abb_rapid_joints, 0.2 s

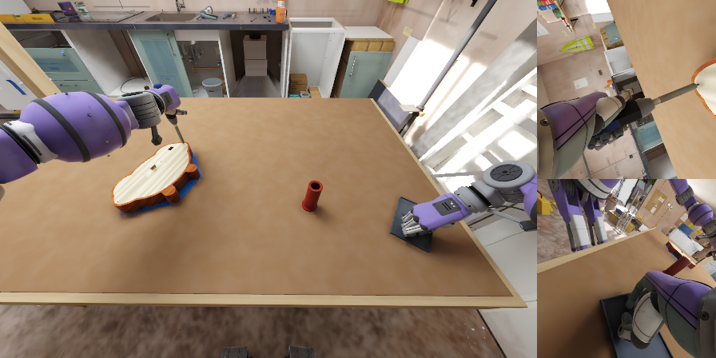R joints 80 77 -74 80 124 -73 -109, 391 -404 761, 1 0 -100, -14 99 0, 3, tips 17 34 106, 18 60 108, 7 44 74, -10 40 66. L joints 108 47 -90 74 8 -38 8, 763 362 948, 60 72 -34, -76 65 3, 0, tips 63 -97 79, 21 -33 79, 5 -30 67, -11 -29 59. Torso joints 376. Base. Head 0 50. Camera 180 0 1250, 64 0 -77, 0 -100 0
T_ROB_R: MoveAbsJ [79.9,76.7,-73.9,79.9,123.9,-73.0,-109.3], vmax, fine, tool0;
T_ROB_R: g_MoveTo 2.9;
T_ROB_R: Set_thumb [17.3,34.0,106.0];
T_ROB_R: Set_index [18.1,59.9,107.8];
T_ROB_R: Set_middle [6.5,43.8,73.9];
T_ROB_R: Set_ring [-9.9,39.7,65.5];
T_ROB_L: MoveAbsJ [108.4,46.6,-90.4,74.0,7.5,-38.4,7.5], vmax, fine, tool0;
T_ROB_L: g_MoveTo 0.0;
T_ROB_L: Set_thumb [63.2,-97.2,78.8];
T_ROB_L: Set_index [21.2,-33.3,78.7];
T_ROB_L: Set_middle [5.3,-30.0,66.9];
T_ROB_L: Set_ring [-11.0,-28.7,59.3];
Set_torso [375.6];
Set_base [0.0,0.0,0.0];
Set_head [0.0,49.9];

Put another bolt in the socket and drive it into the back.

T_ROB_R: MoveAbsJ [79.7,76.5,-74.0,79.7,123.9,-72.8,-109.5], vmax, fine, tool0;
T_ROB_R: g_MoveTo 2.7;
T_ROB_R: Set_thumb [17.3,33.8,106.0];
T_ROB_R: Set_index [17.6,59.8,107.7];
T_ROB_R: Set_middle [6.5,43.9,74.0];
T_ROB_R: Set_ring [-9.9,39.7,65.6];
T_ROB_L: MoveAbsJ [108.6,46.7,-90.4,74.1,8.0,-38.4,7.3], vmax, fine, tool0;
T_ROB_L: g_MoveTo 0.4;
T_ROB_L: Set_thumb [64.0,-96.2,79.4];
T_ROB_L: Set_index [21.7,-34.1,72.5];
T_ROB_L: Set_middle [5.2,-32.3,61.5];
T_ROB_L: Set_ring [-11.8,-31.1,56.0];
Set_base [0.0,-0.2,0.0];
